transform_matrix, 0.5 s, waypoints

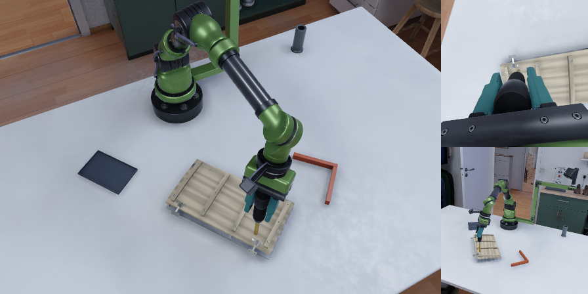R 543 -13 197, 18 -25 -95, -82 -58 0, 39. Camera 854 -260 967, -53 26 -81, 45 90 0
matrix: 0.550 -0.816 0.179 0.543 -0.778 -0.578 -0.246 -0.013 0.305 -0.004 -0.952 0.197; gripper: 0.039

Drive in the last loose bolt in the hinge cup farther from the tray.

matrix: 0.550 -0.816 0.179 0.551 -0.778 -0.578 -0.246 -0.023 0.305 -0.004 -0.952 0.194; gripper: 0.000
